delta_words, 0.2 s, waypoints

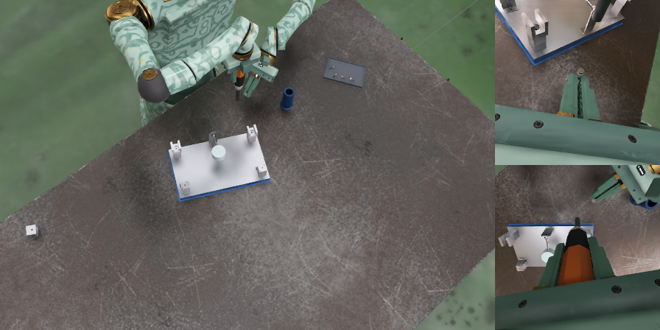R 61 1505 1013, 0 100 -1, 89 1 46, 30. L 96 1689 1068, -44 61 -67, -86 -6 51, 3. Base. Camera 1795, 5 90 42, 100 -6 0

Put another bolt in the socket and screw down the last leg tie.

R right 3 up 1 away 6 tipaway 0 close 29 L left 23 up 7 near 25 tipnear 6 cw 1 tipleft 1 close 2
